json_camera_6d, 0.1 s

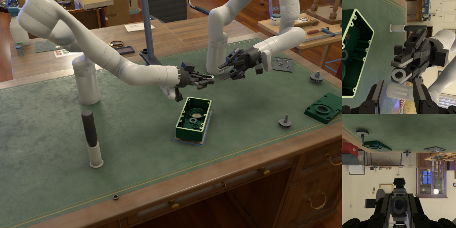R 135 -130 1201, 87 1 49, -41 -55 73, 21. L 204 -161 1217, -88 47 -12, -28 -69 -67, 36. Camera 829, 0 -80 -60
{"right": {"position": [0.135, -0.130, 1.201], "rotation": [-0.280, 0.836, 0.472, -0.407, -0.549, 0.730], "gripper": 0.021}, "left": {"position": [0.204, -0.161, 1.217], "rotation": [0.396, 0.550, -0.735, -0.276, -0.692, -0.667], "gripper": 0.036}}

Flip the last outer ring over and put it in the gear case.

{"right": {"position": [0.135, -0.130, 1.201], "rotation": [-0.278, 0.836, 0.473, -0.407, -0.548, 0.731], "gripper": 0.000}, "left": {"position": [0.199, -0.159, 1.217], "rotation": [0.398, 0.546, -0.737, -0.280, -0.693, -0.665], "gripper": 0.036}}
